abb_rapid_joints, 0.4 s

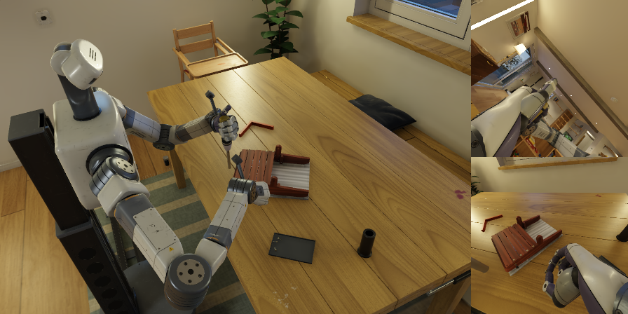R joints 41 71 -55 123 70 -46 66, 467 -191 155, -15 61 -78, 98 -2 -21, 0, tips 18 41 106, 20 53 107, 6 45 62, -10 43 56, -22 42 51. L joints 38 11 -42 104 126 -41 17, 394 -131 415, -71 -66 24, -70 64 -31, 0, tips 69 -93 80, 22 -49 86, 5 -43 81, -11 -41 78, -29 -44 74. Torso joints 681. Base. Camera 132 -1002 1037, 27 73 -63, 92 -40 -7
T_ROB_R: MoveAbsJ [41.3,71.3,-54.5,122.9,70.3,-46.2,65.6], vmax, fine, tool0;
T_ROB_R: g_MoveTo 0.0;
T_ROB_R: Set_thumb [18.4,41.0,105.6];
T_ROB_R: Set_index [20.1,53.2,107.3];
T_ROB_R: Set_middle [6.3,45.1,62.4];
T_ROB_R: Set_ring [-10.2,43.2,55.8];
T_ROB_R: Set_little [-21.6,41.7,50.7];
T_ROB_L: MoveAbsJ [37.6,11.0,-42.2,104.5,126.0,-41.0,17.3], vmax, fine, tool0;
T_ROB_L: g_MoveTo 0.0;
T_ROB_L: Set_thumb [68.7,-93.3,79.8];
T_ROB_L: Set_index [21.8,-49.1,86.2];
T_ROB_L: Set_middle [4.9,-43.2,81.3];
T_ROB_L: Set_ring [-11.1,-41.0,77.9];
T_ROB_L: Set_little [-28.8,-44.5,73.8];
Set_torso [681.1];
Set_base [0.0,0.0,0.0];

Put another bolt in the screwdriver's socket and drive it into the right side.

T_ROB_R: MoveAbsJ [43.2,69.2,-54.3,122.1,88.8,-44.2,46.1], vmax, fine, tool0;
T_ROB_R: Set_thumb [20.3,53.9,97.5];
T_ROB_R: Set_index [21.1,41.6,99.8];
T_ROB_R: Set_middle [6.3,44.3,63.2];
T_ROB_R: Set_ring [-10.4,43.5,55.5];
T_ROB_R: Set_little [-21.2,41.7,50.6];
T_ROB_L: MoveAbsJ [37.7,11.1,-42.2,104.5,125.9,-41.1,17.2], vmax, fine, tool0;
T_ROB_L: Set_thumb [64.7,-95.4,80.1];
T_ROB_L: Set_index [21.8,-48.4,83.3];
T_ROB_L: Set_middle [4.9,-43.2,76.4];
T_ROB_L: Set_ring [-11.1,-40.8,74.3];
T_ROB_L: Set_little [-28.8,-44.1,72.3];
Set_torso [682.2];
Set_base [0.0,0.1,0.0];
